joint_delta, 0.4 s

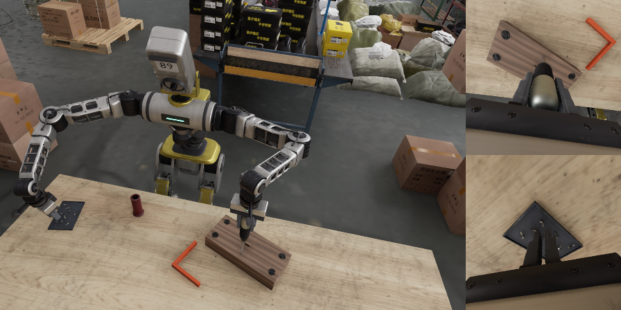R joints 84 58 -109 72 -78 77 30, 442 -410 38, -20 8 -98, -33 -94 -1, 7. L joints 106 66 -98 97 -83 95 26, 442 360 236, 0 0 -100, -7 -100 0, 36. Torso joints 387. Base. Camera 1074 384 1077, -75 -11 -65, -20 98 7

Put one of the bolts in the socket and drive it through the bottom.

R500499500499500500500501 L492500498501495491500490 B500500500
